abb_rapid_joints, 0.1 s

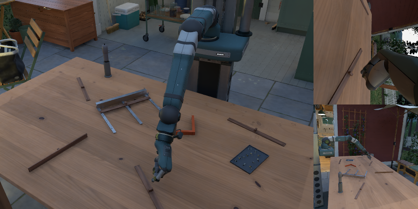R joints -5 77 56 -1 -46, 829 47 71, 33 -40 -85, 77 63 0, 0, tips 21 44 81, 17 48 125, 7 44 74. Torso joints 711. Base. Camera 1489 362 880, -76 -34 -55, -40 91 -1
MoveAbsJ [-4.5,77.1,56.5,-0.7,-45.5], vmax, fine, tool0;
g_MoveTo 0.0;
Set_thumb [21.0,44.4,80.8];
Set_index [17.4,48.0,124.6];
Set_middle [6.6,43.9,73.8];
Set_torso [710.5];
Set_base [0.0,0.0,0.0];

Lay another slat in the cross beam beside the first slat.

MoveAbsJ [-4.4,76.9,56.8,-0.9,-45.2], vmax, fine, tool0;
Set_thumb [21.1,44.2,81.4];
Set_index [17.6,47.7,124.5];
Set_middle [6.6,43.7,73.6];
